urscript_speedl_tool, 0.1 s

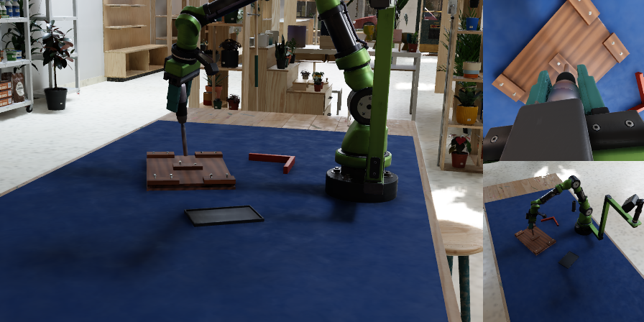R -157 247 1649, -17 94 29, 44 -19 88, 37. Camera 434, 1 23 97, 100 -2 0

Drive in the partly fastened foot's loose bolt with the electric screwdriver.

speedl(in_tool([0.008, 0.053, 0.009, 0.62, 0.02, -0.22]), a=5)
rq_move(255)
